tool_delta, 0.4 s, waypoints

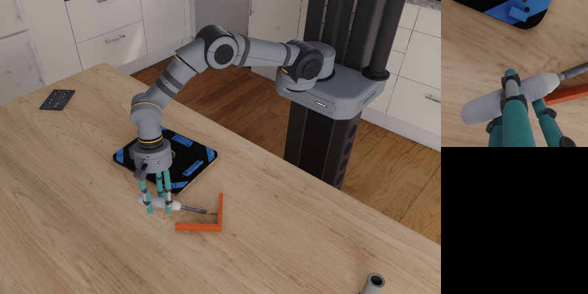R -179 850 759, 4 98 -20, 87 7 49, 45. Base. Camera 1651, 0 64 77, 100 0 0

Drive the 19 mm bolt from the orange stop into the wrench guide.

R500502506500501500486
